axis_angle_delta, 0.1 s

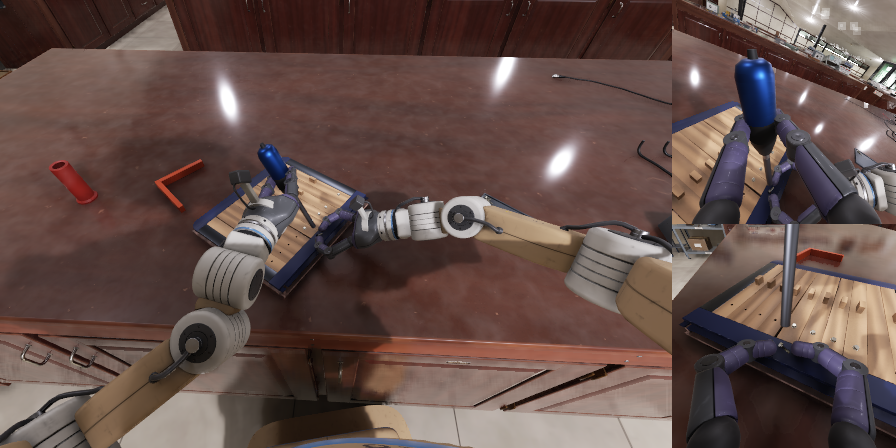R 505 -27 31, 31 86 -41, 94 -34 0, 15, tips 0 -16 130, 0 15 131. L 522 4 194, 92 -37 -11, -29 -86 42, 17, tips 0 -9 150, 0 -43 157. Base. Head -8 50. Camera 103 -12 548, 63 -9 -77, -14 -99 0

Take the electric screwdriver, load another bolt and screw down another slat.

right position: 0.0 0.0 0.3; gripper: 1.4; thumb: 0.0 0.1 0.0; index: 0.0 0.0 0.0
left position: 0.8 0.6 2.1; rotation: 0.71 -0.38 -0.60 3.4; gripper: 0.2; thumb: 0.2 -5.1 -4.7; index: -0.2 6.9 -1.8
base: 0.0 0.0 0.0
head: 0.1 0.0
